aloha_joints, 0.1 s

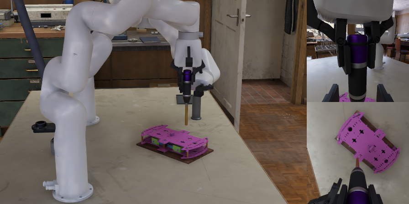R joints 33 14 9 93 -1 73 138, 471 29 272, -1 2 -100, -99 11 1, 31. L joints -14 39 21 100 61 99 -136, 490 64 216, -50 -87 -1, -87 50 0, 56. Camera 208 -1636 709, 8 95 -30, 100 -8 0
[-0.237, 0.678, 0.367, 1.747, 1.073, 1.729, -2.376, 0.63, 0.575, 0.237, 0.156, 1.624, -0.022, 1.281, 2.409, 0.35]

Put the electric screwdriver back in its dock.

[-0.217, 0.642, 0.383, 1.803, 1.101, 1.681, -2.389, 0.63, 0.575, 0.236, 0.156, 1.622, -0.022, 1.283, 2.409, 0.21]
